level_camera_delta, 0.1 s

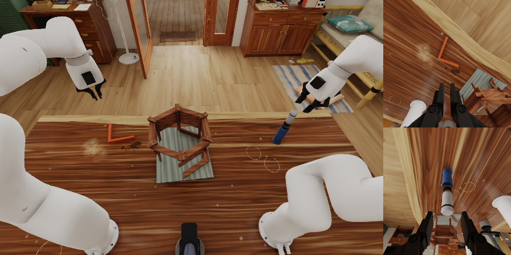R 479 540 580, -35 94 -6, 21 1 -98, 50. L -396 502 601, 0 100 0, 81 0 59, 11. Camera 804, 0 77 64, 100 0 0

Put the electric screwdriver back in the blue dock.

done
